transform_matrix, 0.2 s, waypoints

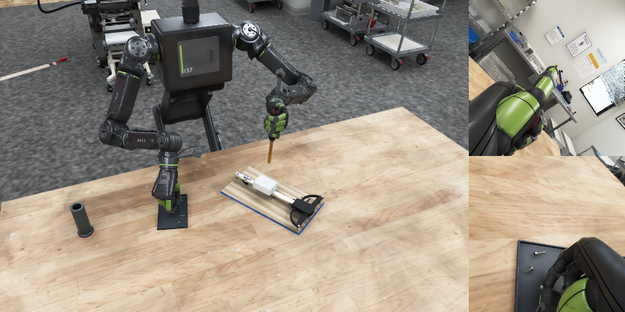R 543 -237 10, 13 16 -98, 77 -64 0, 0, tips 18 40 106, 19 53 107, 7 45 63, -10 43 56, -22 42 51. L 577 34 311, 34 -94 11, -94 -34 -4, 0, tips 66 -95 79, 21 -43 79, 5 -37 74, -11 -37 73, -29 -51 78. Base. Camera 1402 -387 907, -73 30 -62, 38 93 1
right matrix: 0.626 0.769 0.131 0.543 0.753 -0.639 0.156 -0.237 0.203 0.001 -0.979 0.010; gripper: 0.000; thumb: 0.018 0.040 0.106; index: 0.019 0.053 0.107; middle: 0.007 0.045 0.063; ring: -0.010 0.043 0.056; little: -0.022 0.042 0.051
left matrix: -0.073 -0.938 0.338 0.577 0.087 -0.343 -0.935 0.034 0.994 -0.039 0.106 0.311; gripper: 0.000; thumb: 0.066 -0.095 0.079; index: 0.021 -0.043 0.079; middle: 0.005 -0.037 0.074; ring: -0.011 -0.037 0.073; little: -0.029 -0.051 0.078
base: 0.000 0.000 0.000

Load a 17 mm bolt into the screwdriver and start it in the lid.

right matrix: 0.624 0.769 0.141 0.542 0.752 -0.639 0.160 -0.237 0.213 0.006 -0.977 0.019; thumb: 0.018 0.044 0.103; index: 0.020 0.048 0.105; middle: 0.007 0.044 0.063; little: -0.021 0.041 0.052
left matrix: -0.038 -0.939 0.342 0.583 0.148 -0.344 -0.927 0.023 0.988 0.015 0.152 0.305; thumb: 0.064 -0.096 0.080; index: 0.021 -0.043 0.076; middle: 0.005 -0.038 0.070; ring: -0.011 -0.038 0.070; little: -0.029 -0.051 0.077
